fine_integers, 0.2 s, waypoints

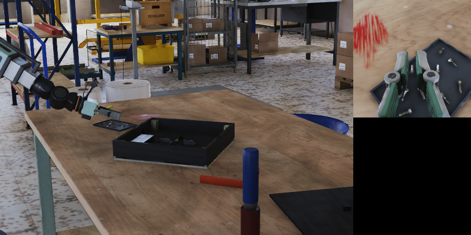R 635 -287 36, 91 -23 -35, -25 -97 -1, 10. Base. Camera 24 -2420 583, 36 90 -25, 92 -38 -2
63546,-28718,3643,24540,-3216,16986,1013,0,0,0

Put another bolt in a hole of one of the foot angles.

63534,-28618,2983,24567,-3221,16861,1013,-3,-24,-1
